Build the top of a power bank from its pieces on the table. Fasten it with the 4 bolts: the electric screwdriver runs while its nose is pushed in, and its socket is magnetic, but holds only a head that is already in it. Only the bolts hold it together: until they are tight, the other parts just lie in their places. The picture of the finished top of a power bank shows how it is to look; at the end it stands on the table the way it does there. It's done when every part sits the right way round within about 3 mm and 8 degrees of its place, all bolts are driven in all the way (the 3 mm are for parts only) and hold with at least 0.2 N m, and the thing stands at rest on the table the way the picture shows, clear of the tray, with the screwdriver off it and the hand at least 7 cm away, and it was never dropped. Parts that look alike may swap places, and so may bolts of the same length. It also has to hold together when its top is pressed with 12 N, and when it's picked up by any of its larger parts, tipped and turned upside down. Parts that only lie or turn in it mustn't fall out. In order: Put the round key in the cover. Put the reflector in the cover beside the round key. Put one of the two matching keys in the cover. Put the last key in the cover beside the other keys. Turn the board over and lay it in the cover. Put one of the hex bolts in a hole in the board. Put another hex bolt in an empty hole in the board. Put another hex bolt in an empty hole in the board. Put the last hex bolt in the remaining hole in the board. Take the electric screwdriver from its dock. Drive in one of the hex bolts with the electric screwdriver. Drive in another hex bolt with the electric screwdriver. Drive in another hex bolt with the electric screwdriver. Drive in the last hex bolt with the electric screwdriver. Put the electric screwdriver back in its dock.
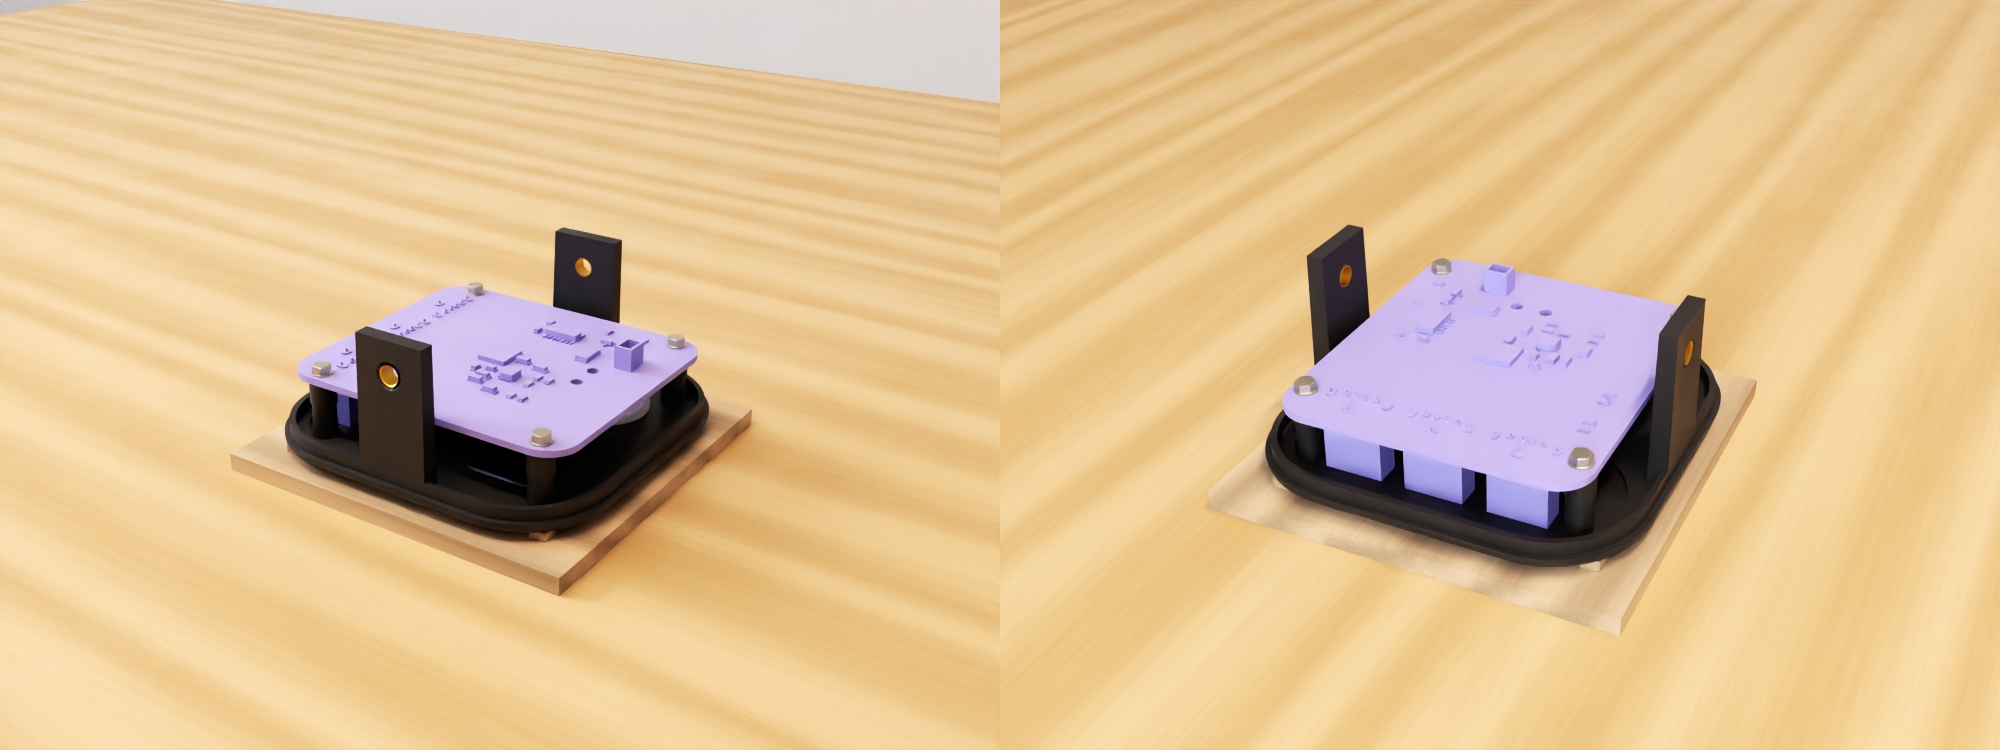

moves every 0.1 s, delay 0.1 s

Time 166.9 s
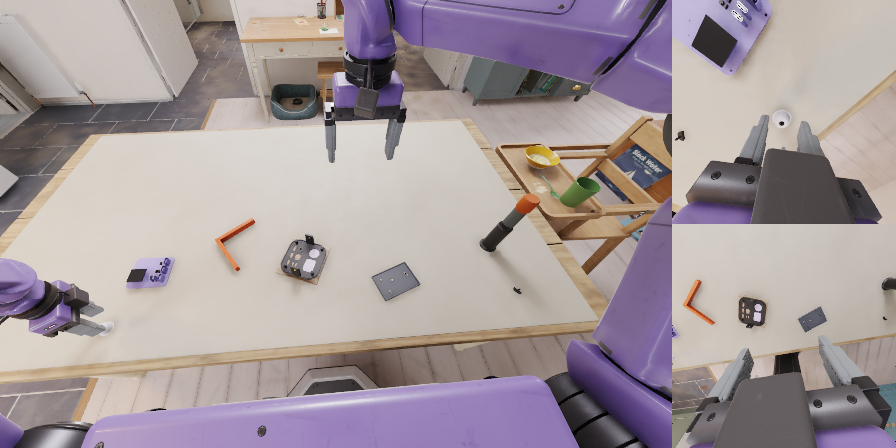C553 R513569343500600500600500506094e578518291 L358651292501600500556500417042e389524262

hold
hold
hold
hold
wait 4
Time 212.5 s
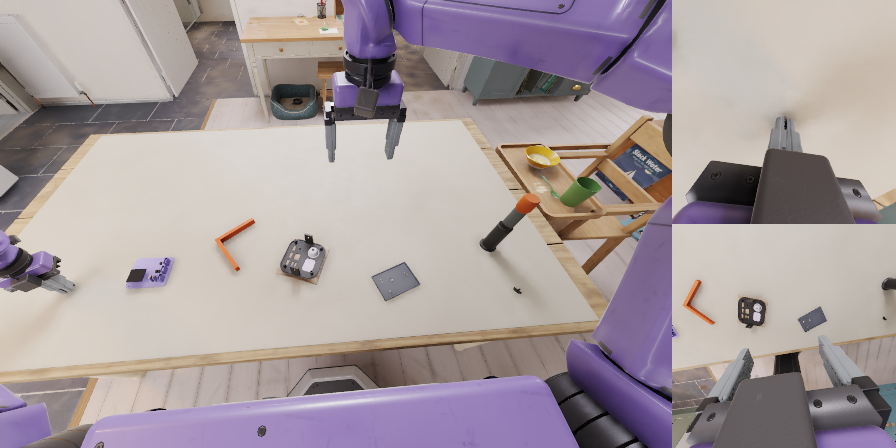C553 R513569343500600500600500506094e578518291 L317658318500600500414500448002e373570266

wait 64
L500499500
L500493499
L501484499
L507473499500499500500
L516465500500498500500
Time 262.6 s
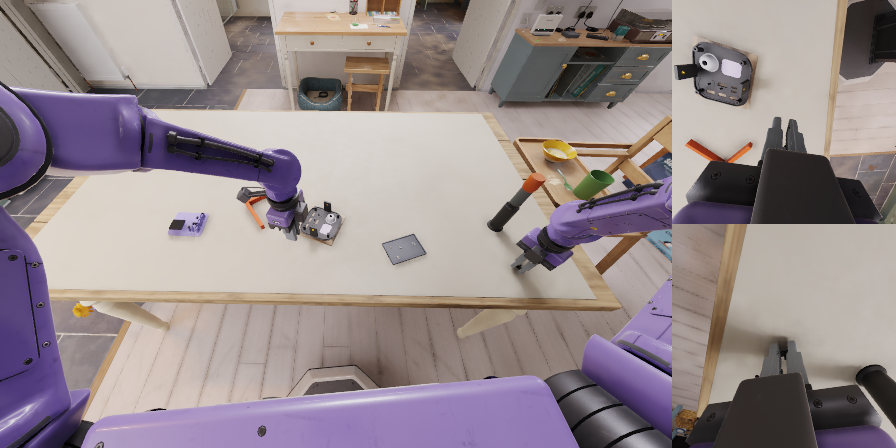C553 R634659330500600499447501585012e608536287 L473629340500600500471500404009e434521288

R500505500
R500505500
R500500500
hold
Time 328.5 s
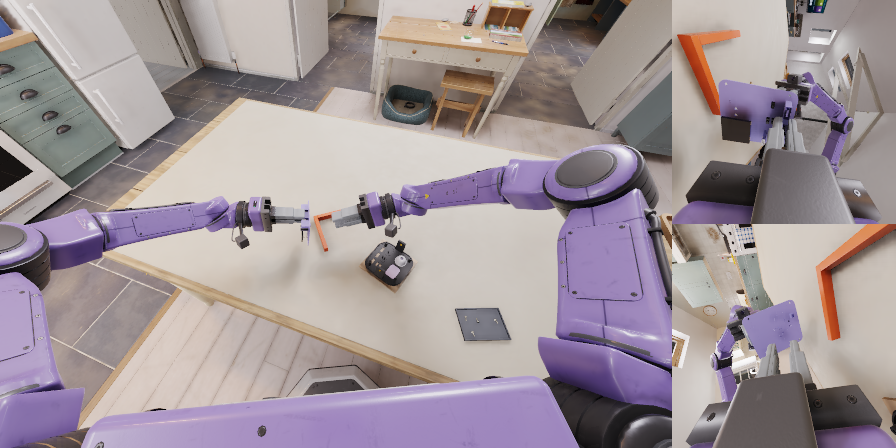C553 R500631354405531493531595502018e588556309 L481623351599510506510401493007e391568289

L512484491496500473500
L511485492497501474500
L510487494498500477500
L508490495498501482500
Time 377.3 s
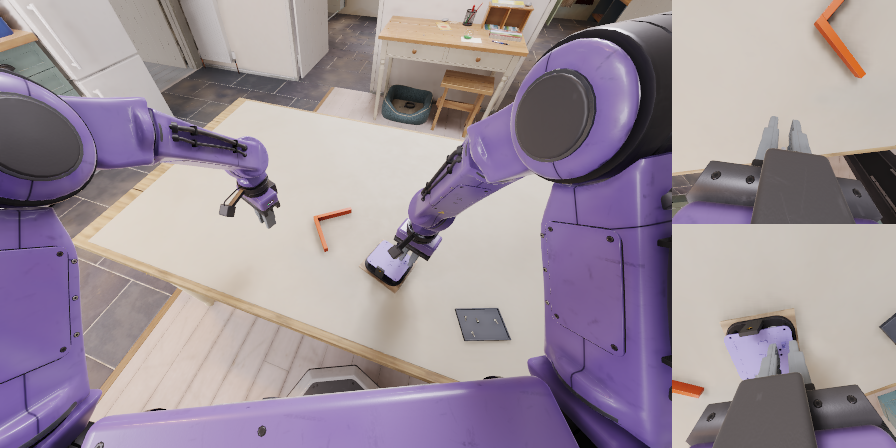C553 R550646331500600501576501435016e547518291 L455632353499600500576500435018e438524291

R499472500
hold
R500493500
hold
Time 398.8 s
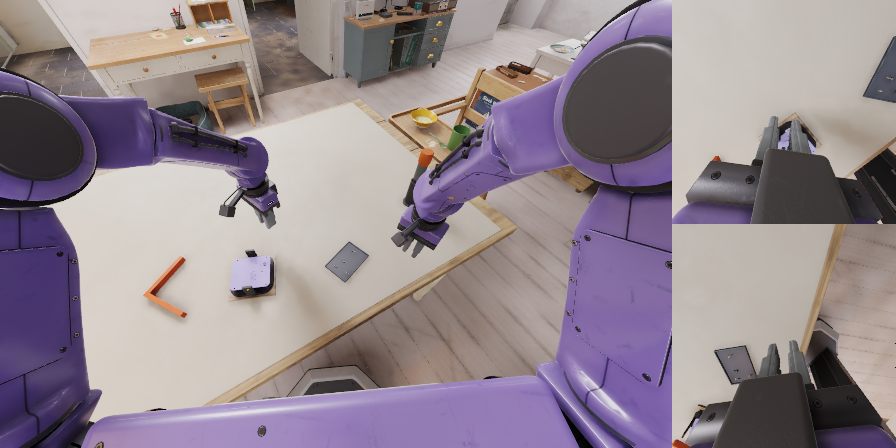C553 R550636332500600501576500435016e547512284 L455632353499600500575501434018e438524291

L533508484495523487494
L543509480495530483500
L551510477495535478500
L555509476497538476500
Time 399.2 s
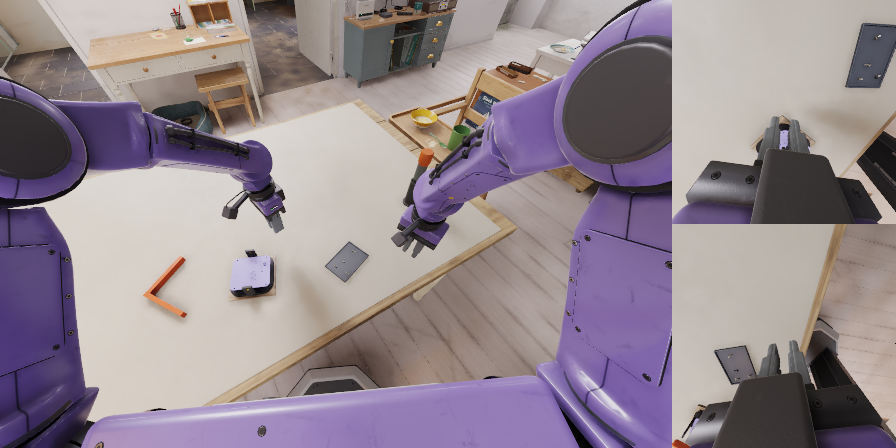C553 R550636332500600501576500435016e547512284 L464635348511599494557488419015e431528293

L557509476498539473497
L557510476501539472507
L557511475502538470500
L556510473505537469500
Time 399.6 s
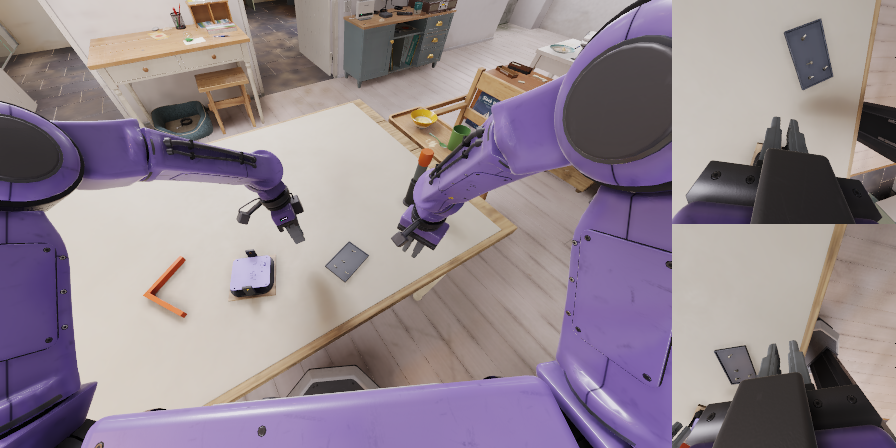C553 R550636332500600501576500435016e547512284 L479638342529594484522477405012e424535297

L557508472506535468500
L556507472508533468500
L554507473510531468500
L546511478509525473500
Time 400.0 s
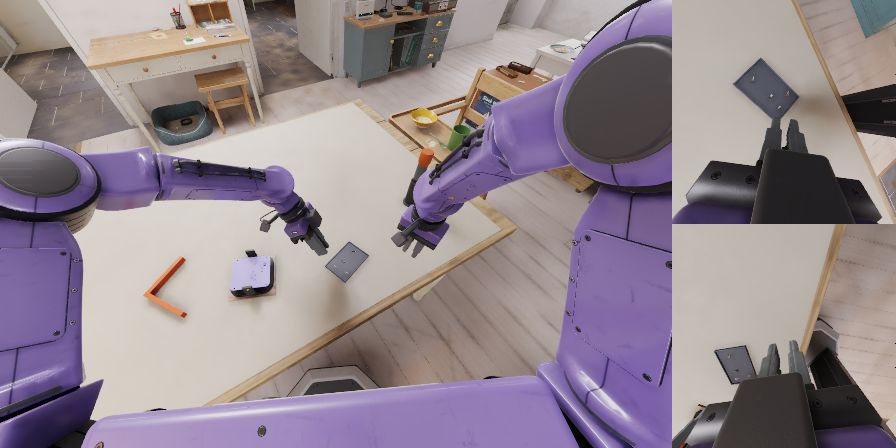C553 R550636332500600501576500435016e547512284 L495641334549583473479481404012e418548301

L536516483508519478500
L524520490505512485500
L514521494
L507517498
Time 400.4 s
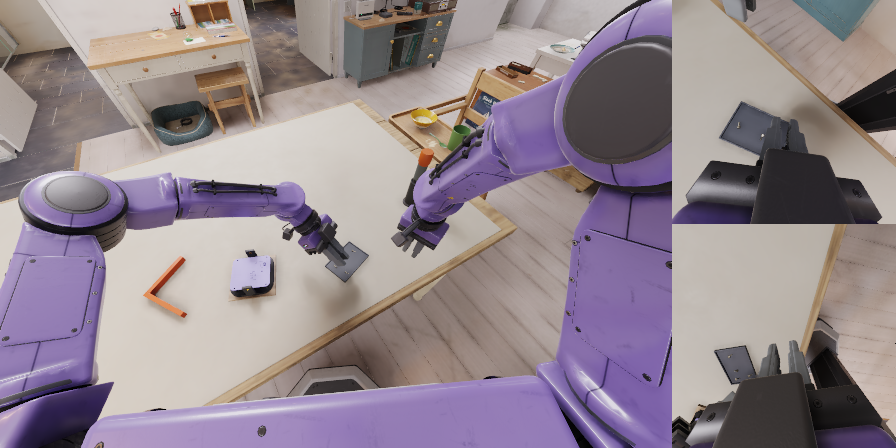C553 R550636332500600501576500435016e547512284 L508646328562571466453498412012e417564304

hold
hold
hold
hold
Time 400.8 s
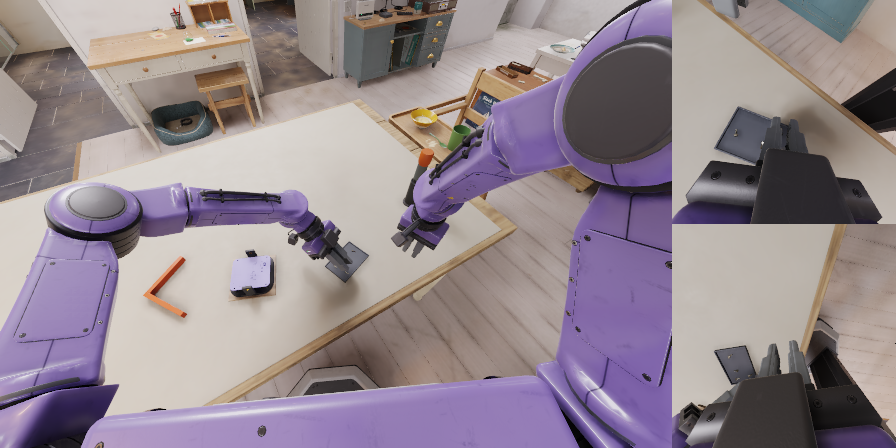C553 R550636332500600501576500435016e547512284 L509649328563569465452500412012e418566304

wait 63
L500502499500499500500
L501504499500498500500
L501506499500497500500
L501507499500497500500
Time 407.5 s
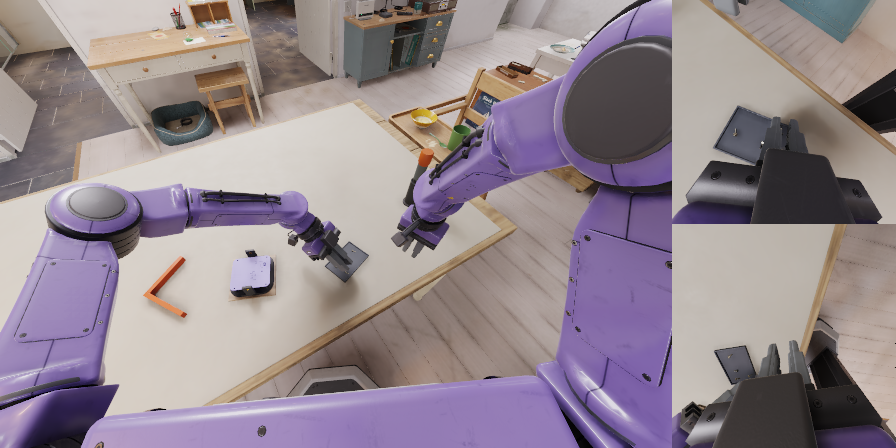C553 R550636332500600501576500435016e547512284 L509650328564569466453500412012e417566304

L501507499500497500500
L501507499500497500500
L502507499500496500500
L502507498
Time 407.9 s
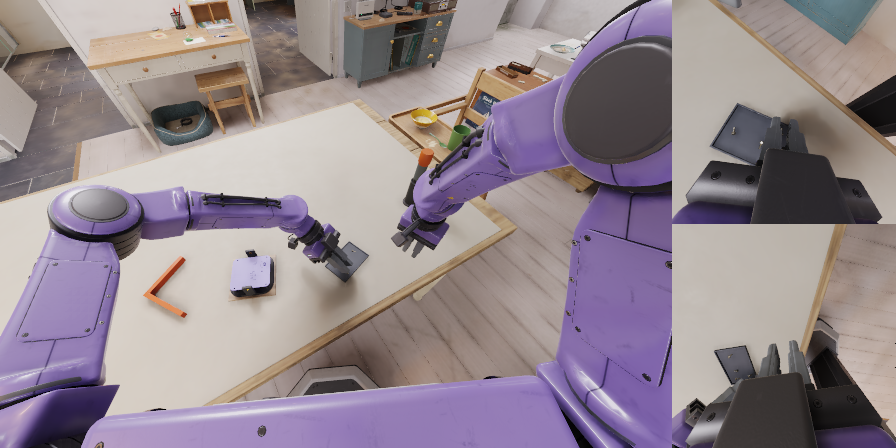C553 R550636332500600501576500435016e547512284 L509652327565569468456499410012e417567304

L503507499500497500500
L502507499501497500500
L501508499
L500508500
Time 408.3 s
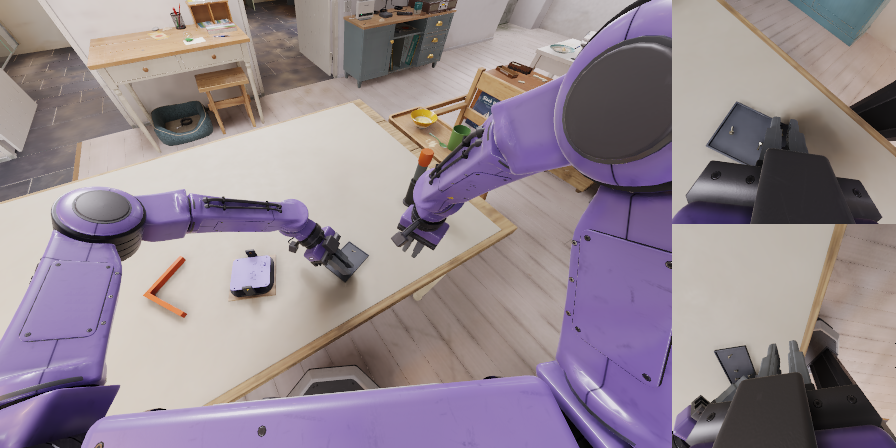C553 R550636332500600501576500435016e547512284 L510654327566569470459500409012e417568304

L500508500
L500508501
L500507500
L500506500
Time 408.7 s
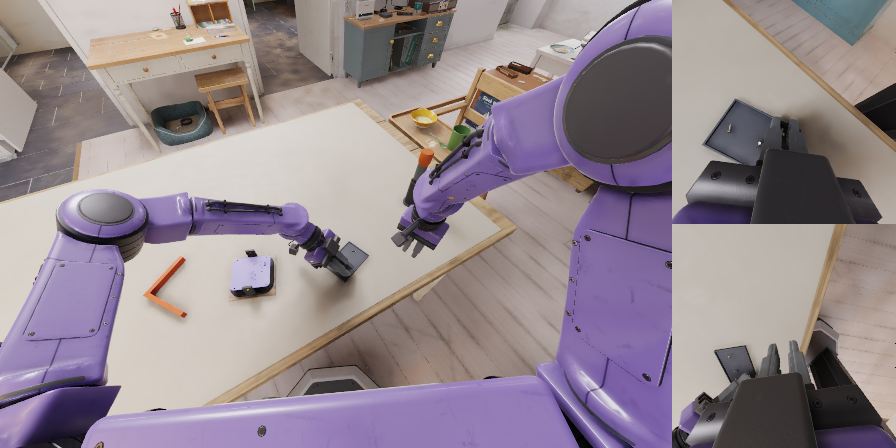C553 R550636332500600501576500435016e547512284 L510656327566570471460500409012e417569304

L500505499
L500505500
hold
L500500500
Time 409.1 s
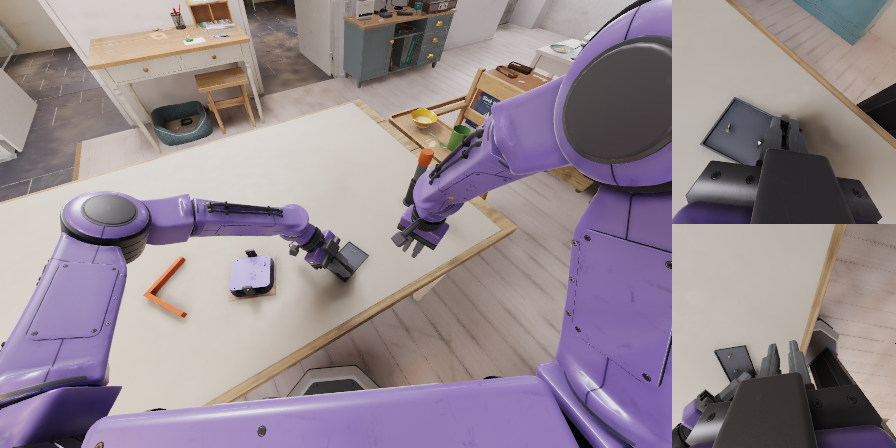C553 R550636332500600501576500435016e547512284 L510657327566569471460500409012e418570305

hold
hold
hold
hold
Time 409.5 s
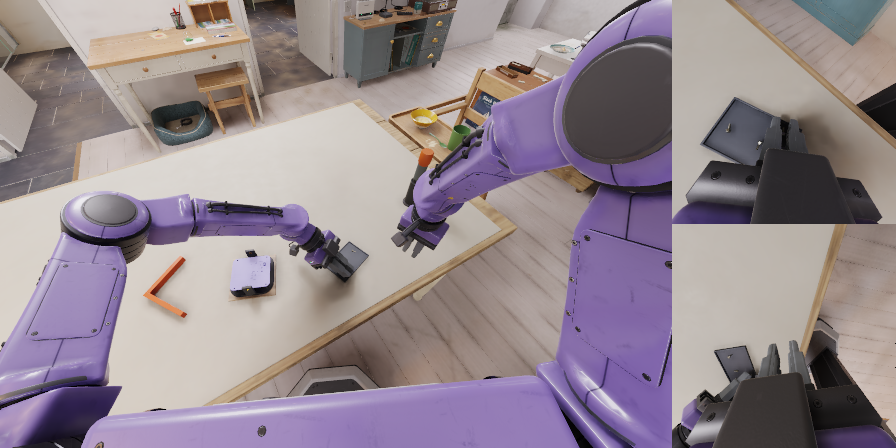C553 R550636332500600501576500435016e547512284 L510657327566570471460500409012e418570305

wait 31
L500500500500500500488
hold
hold
hold
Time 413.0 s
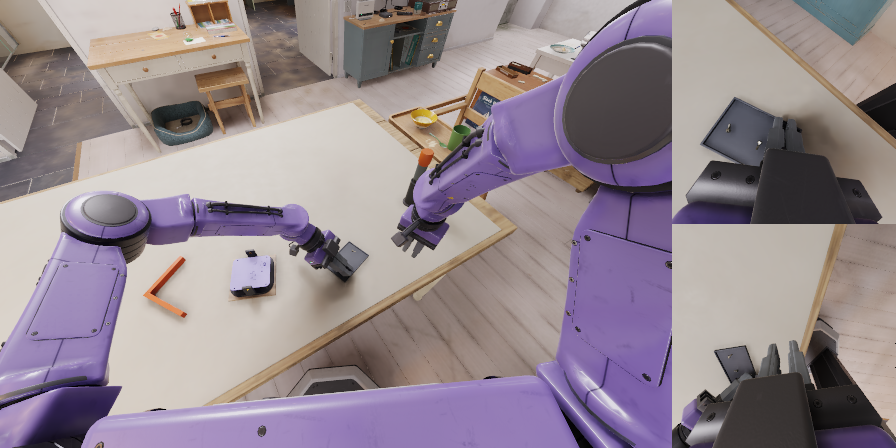C553 R550636332500600501576500435016e547512284 L510657327566570471460500409006e418570305

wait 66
L500499499
L500493500
L499485500499500501500
L497472500497498502500
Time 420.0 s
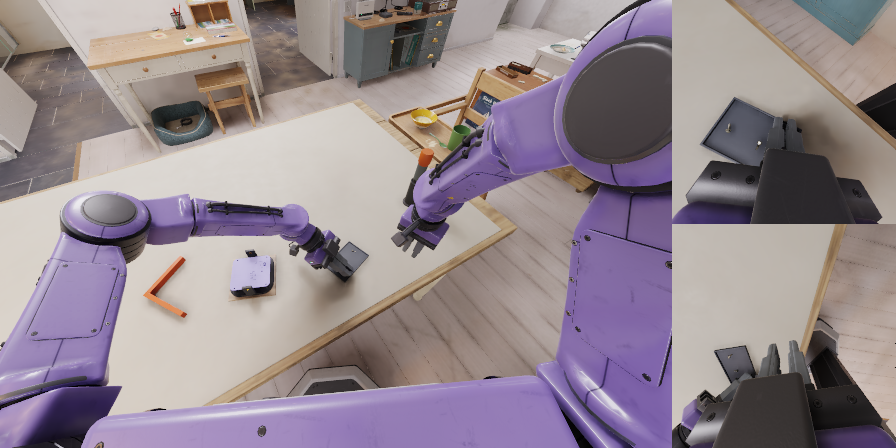C553 R550636332500600501576500435016e547512284 L510657327566570471460500409006e418570304

L492461500494496505500
L480454501487490512500
L466451502480484519500
L452456503474477526500
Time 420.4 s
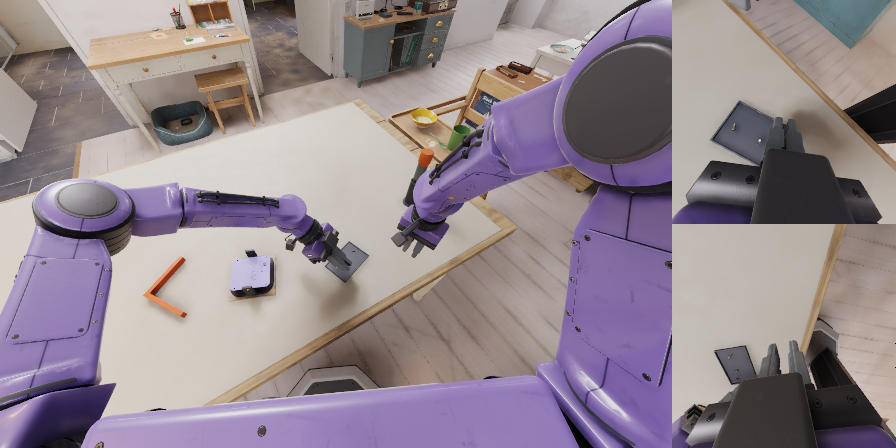C553 R550636332500600501576500435016e547512284 L508648327564571470463494407006e416562303

L443464505470472530500
L437475506469469533500
L434485508470467535500
L433493510472465536500
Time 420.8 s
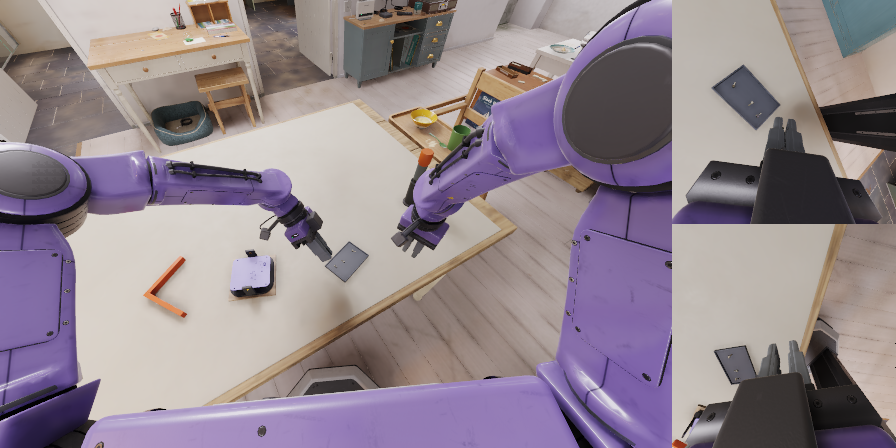C553 R550636332500600501576500435016e547512284 L491635329550579464499459409006e417543299

L433497510474464537500
L433499510476462537500
L432499509478461538500
L431501509480460538500
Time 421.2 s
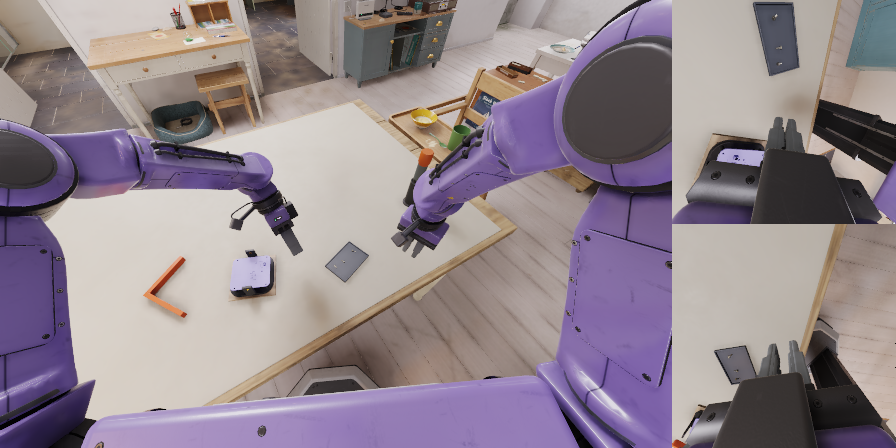C553 R550636332500600501576500435016e547512284 L474634331536584458541446427006e420538297

L431504510482459538500
L431508510484459539500
L432512510486458539500
L435514509488459538500
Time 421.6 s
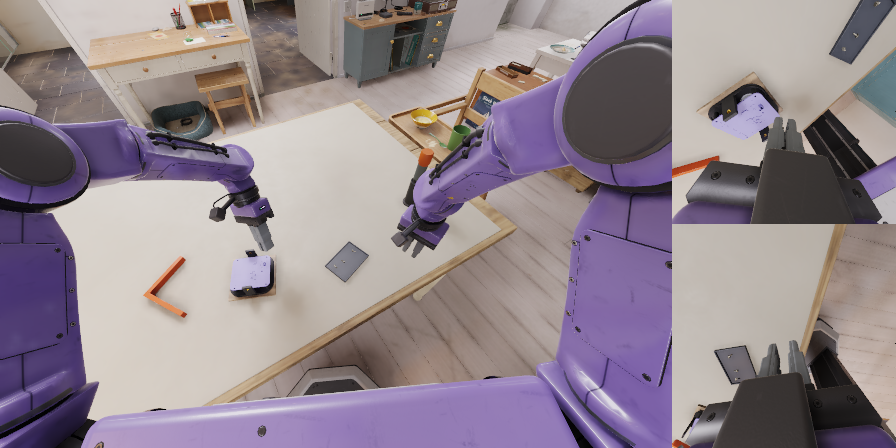C553 R550636332500600501576500435016e547512284 L454635334521586454584459463006e425535297

L440517508490460536500
L451522505493468529500
L465529502495477522500
L479531500498487513500
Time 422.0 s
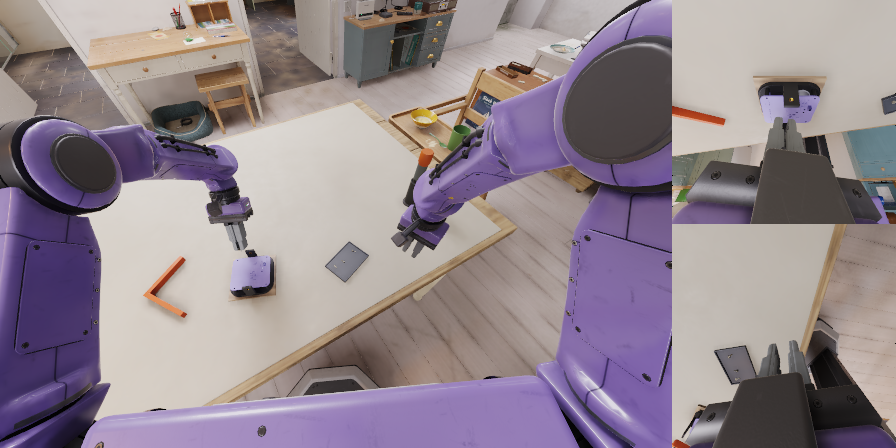C553 R550636332500600501576500435016e547512284 L436639337509586450600492505006e429539300

L490530499
L496522499
hold
hold
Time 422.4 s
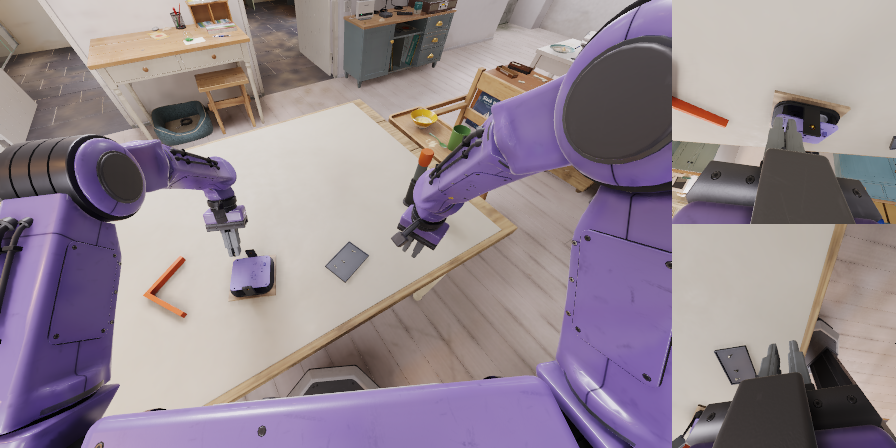C553 R550636332500600501576500435016e547512284 L431648337505586449599504516006e431546303

L500502500
hold
hold
hold
hold
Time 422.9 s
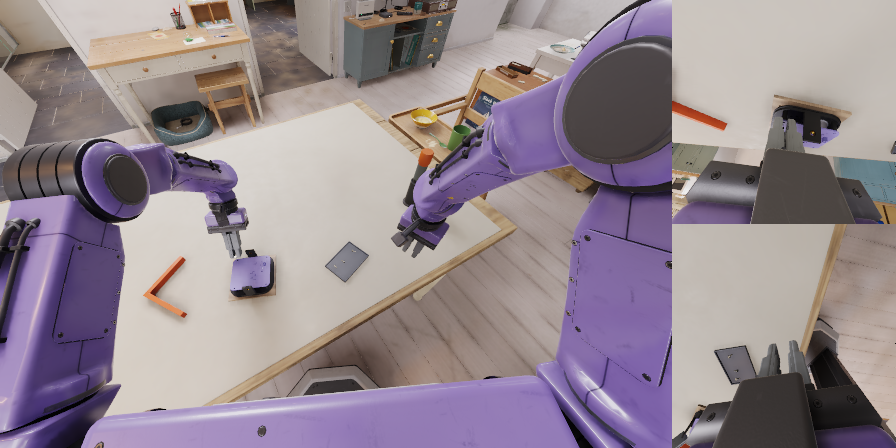C553 R550636332500600501576500435016e547512284 L431649337505586449599504516006e431546303

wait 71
L500502500
L500504500
L500505499
L500505499
hold
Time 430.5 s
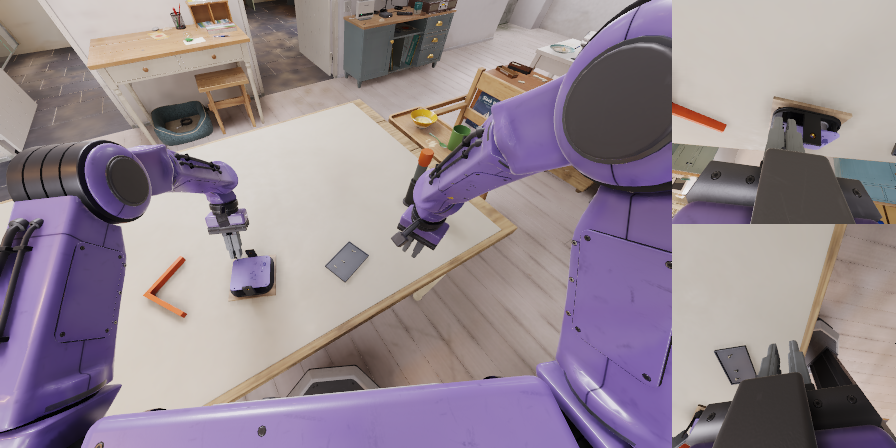C553 R550636332500600501576500435016e547512284 L431651337505586449599504516006e431547303

L500503500
hold
hold
hold
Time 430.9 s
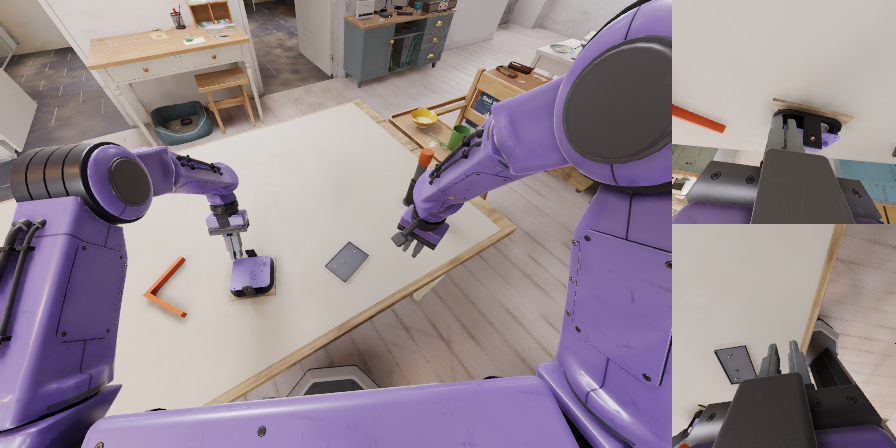C553 R550636332500600501576500435016e547512284 L431651337505586449599504516006e431547303

hold
L500501500
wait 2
L500501500
L500501500
hold
L500501500
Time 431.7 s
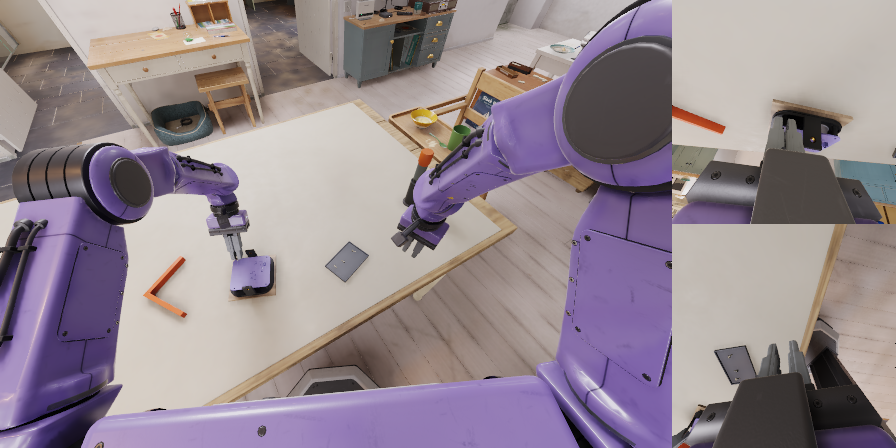C553 R550636332500600501576500435016e547512284 L431652337505586449599504516006e431548304

L500501500
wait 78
L499501500
hold
L498501499
hold
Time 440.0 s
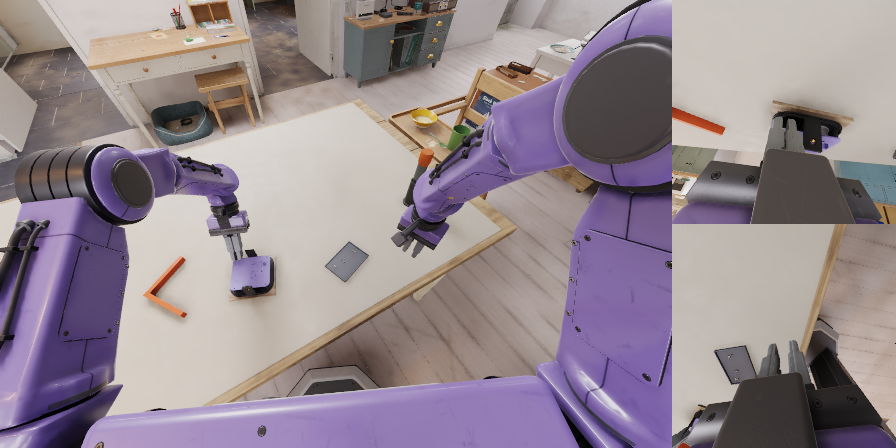C553 R550636332500600501576500435016e547512284 L431652337505586449599504516006e431548304

L499501499
hold
L501501499
L501501500
L502501500
hold
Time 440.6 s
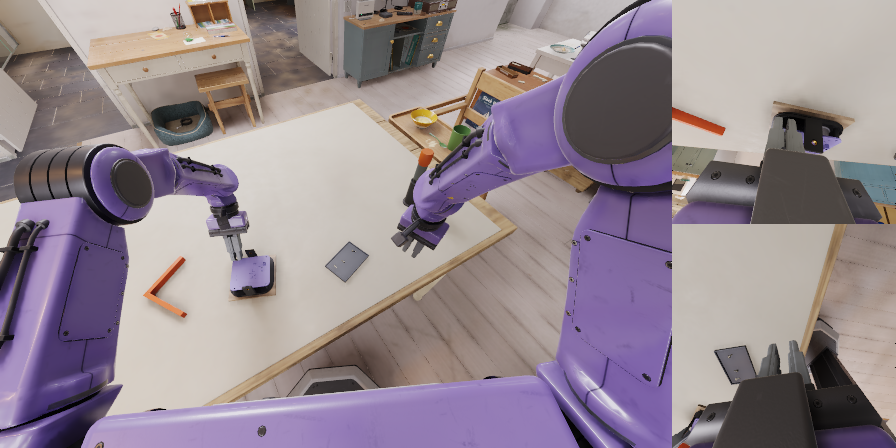C553 R550636332500600501576500435016e547512284 L431653337505586449599504516006e431548304

L501502501
hold
hold
L499501501
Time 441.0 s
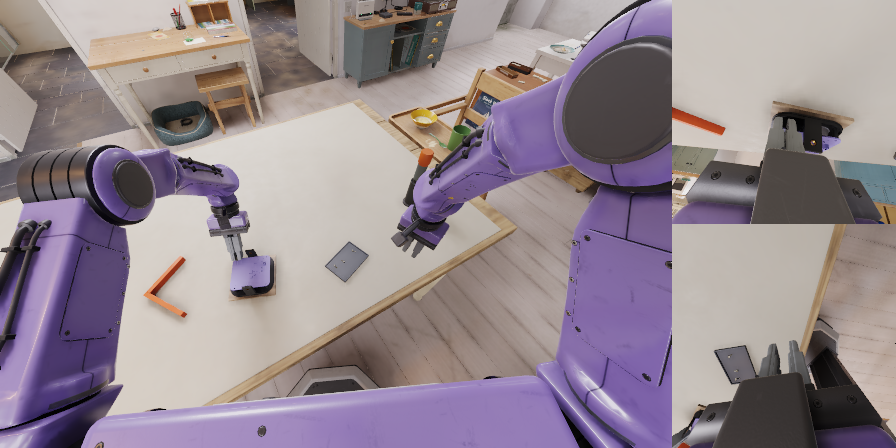C553 R550636332500600501576500435016e547512284 L431653337505586449599503516006e431549304

hold
L499502500
hold
hold
L500501500
hold
hold
L500502500
hold
hold
L500501500
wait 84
L500502500
L501502501
hold
hold
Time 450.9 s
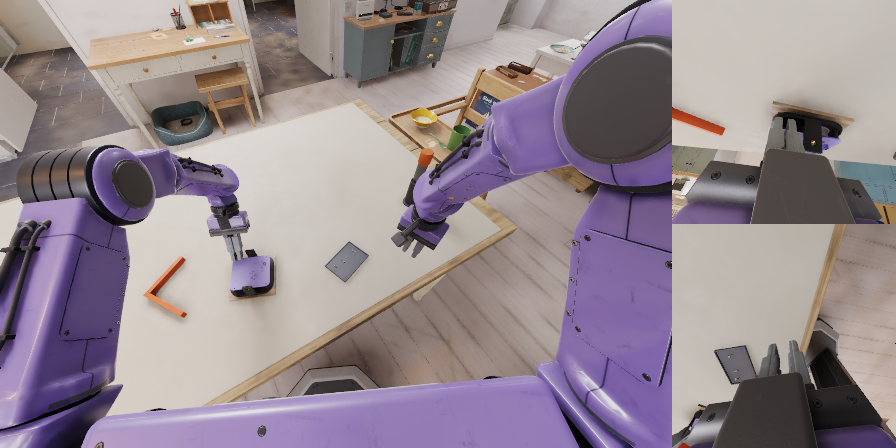C553 R550636332500600501576500435016e547512284 L431653337505586449599503516006e431549304

L500501501
hold
L499502501
L499502500
hold
L499501499
hold
L500501499
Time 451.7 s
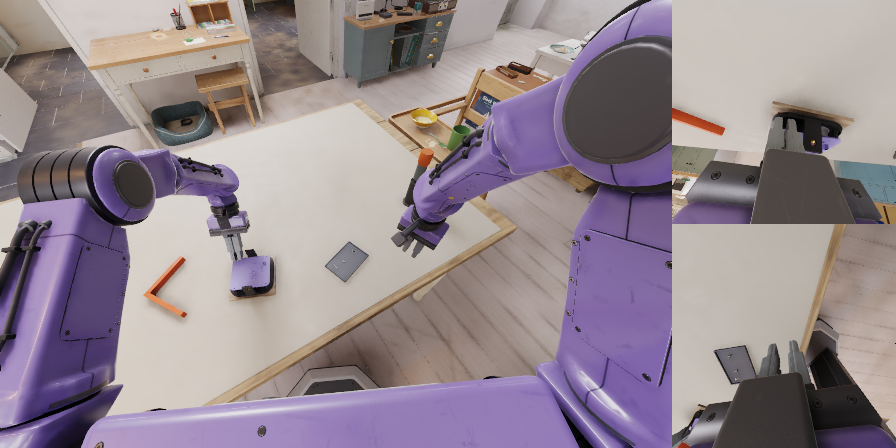C553 R550636332500600501576500435016e547512284 L431653337505586449599503516006e431549304

L501502499
L501502500
hold
L501502501
L500501501
L500502500
hold
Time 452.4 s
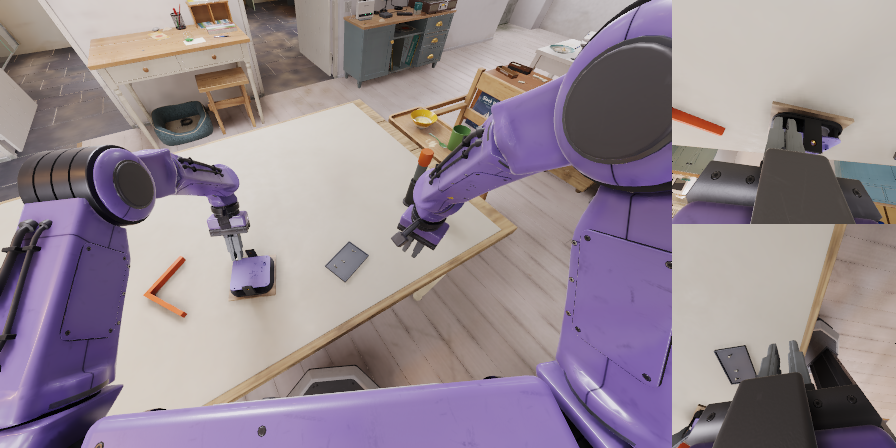C553 R550636332500600501576500435016e547512284 L431653337505586449599503516006e431549304

hold
L500501500
hold
hold
L500502500
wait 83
L501502501
hold
hold
L501501501
L500501502
L500502502
L499502501
L498502500
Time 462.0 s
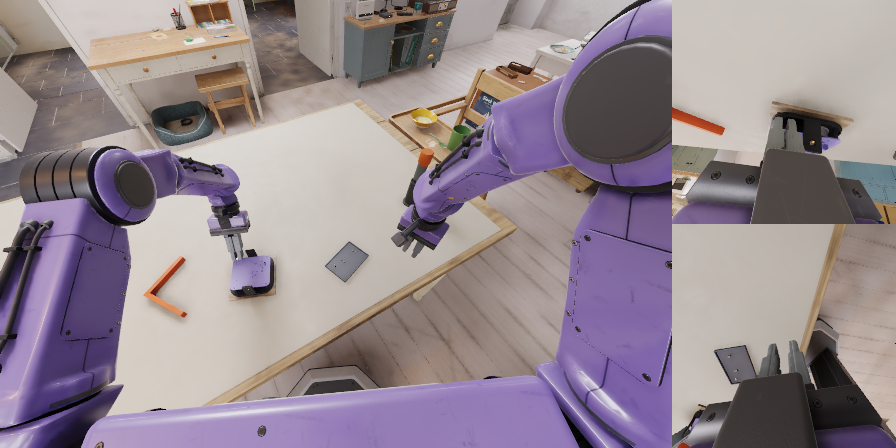C553 R550635332500600501576500435016e547512284 L431653337505586449599503516006e431549304

hold
L499501499
hold
L500502499
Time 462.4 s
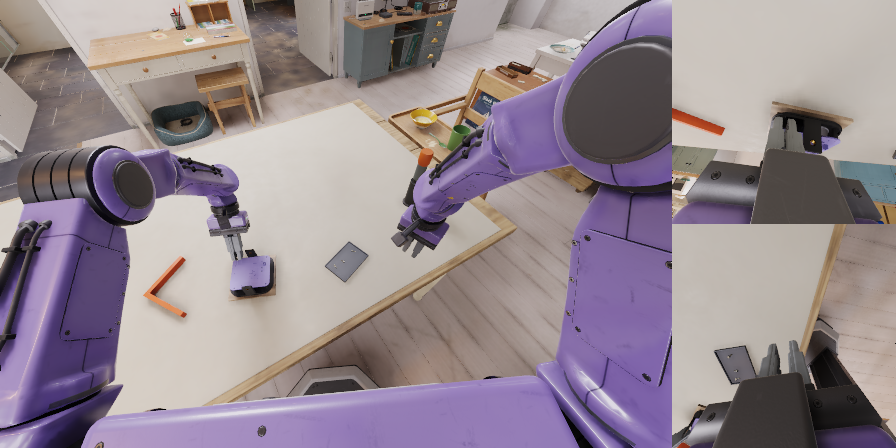C553 R550636332500600501576500435016e547512284 L431653337505586449599503516006e430549304

L501502499
L502502500
hold
L501501501
L500502501
hold
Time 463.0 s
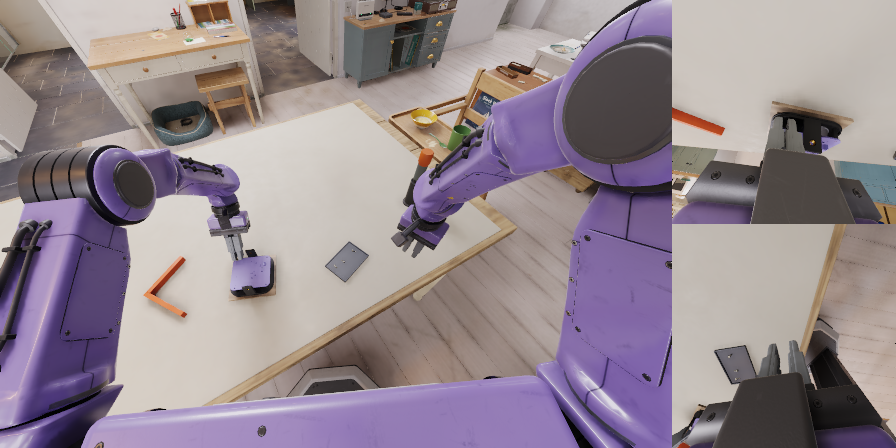C553 R550635332500600501576500435016e547512284 L431653337505586449599503516006e431549304

L499502500
hold
hold
L499501500
hold
hold
L499502500
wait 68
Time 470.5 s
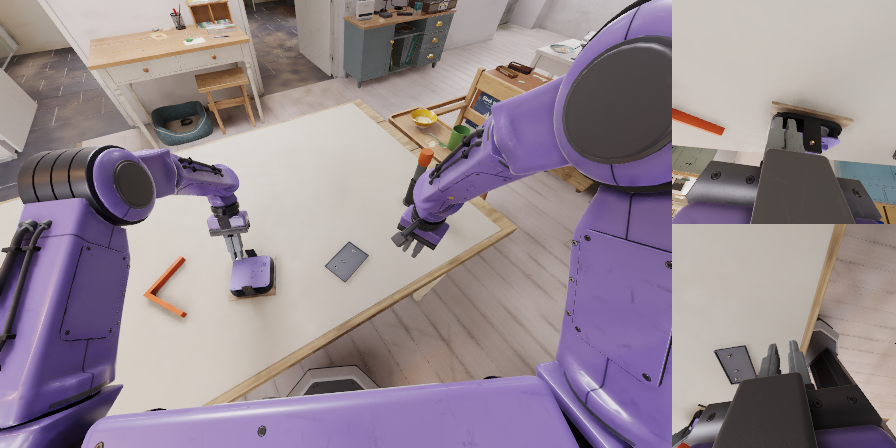C553 R550636332500600501576500435016e547512284 L431653337505586449599503516006e431549304

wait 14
L500502501
L499502502
hold
hold
L499501501
L498501501
L498502500
L499502499
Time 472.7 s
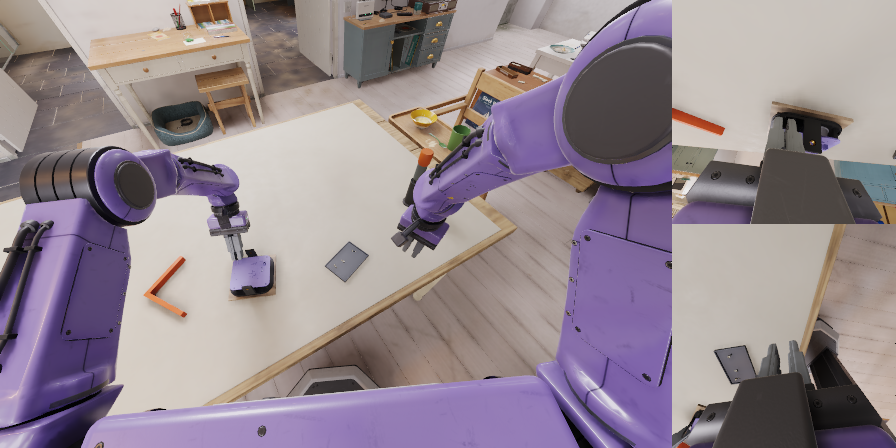C553 R550636332500600501576500435016e547512284 L431653337505586449599503516006e431549304

hold
L500501499
L501501499
L502502500
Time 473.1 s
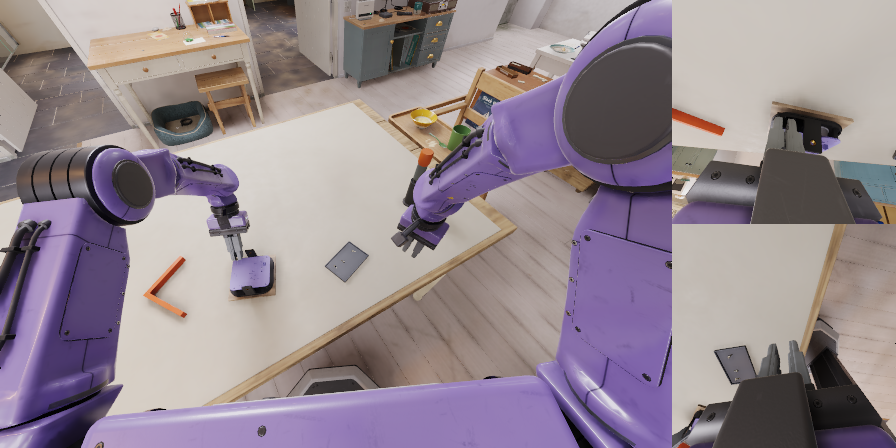C553 R550636332500600501576500435016e547512284 L431653337505586449599503516006e431549304

L502502501
hold
L500502502
hold
L499501501
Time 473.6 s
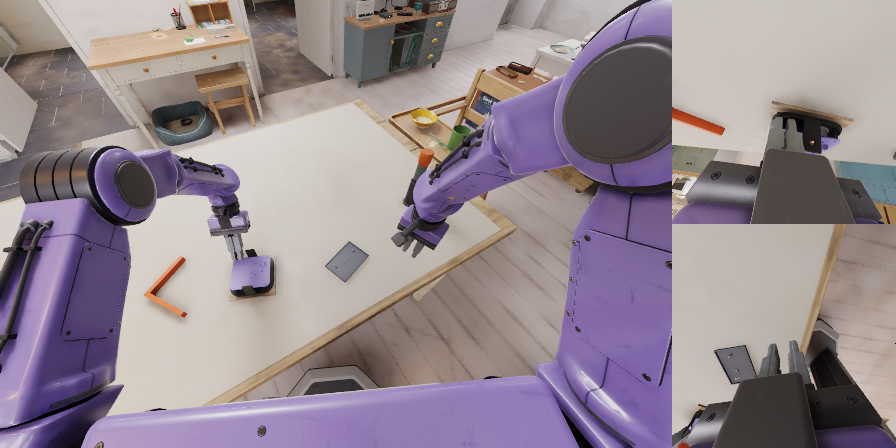C553 R550635332500600501576500435016e547512284 L431653337505586449599504516006e431549304

hold
L500502500
hold
hold
L500501500
hold
L500502500
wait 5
